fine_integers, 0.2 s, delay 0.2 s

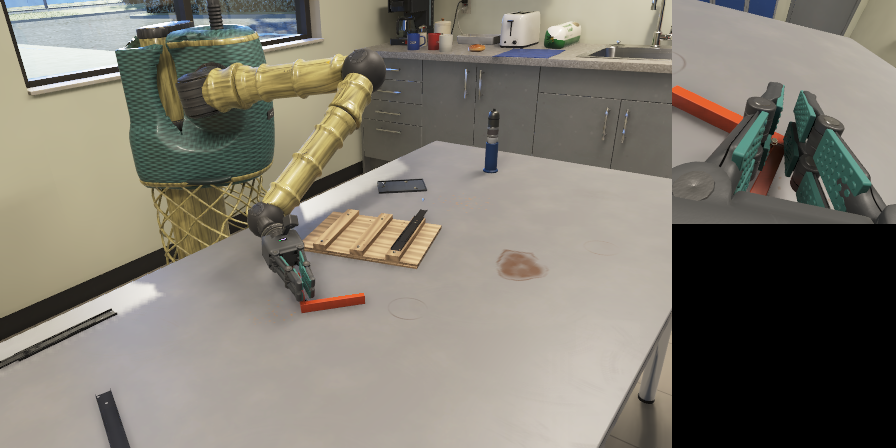R 535 -835 813, 58 -77 -25, -80 -60 1, 13. Base. Camera 831 -1717 1374, -22 88 -42, 98 21 -6
53485,-83467,81290,19088,-9435,14669,1305,0,0,0

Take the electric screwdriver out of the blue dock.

54143,-82639,84497,19338,-9473,14562,1307,1,0,-2
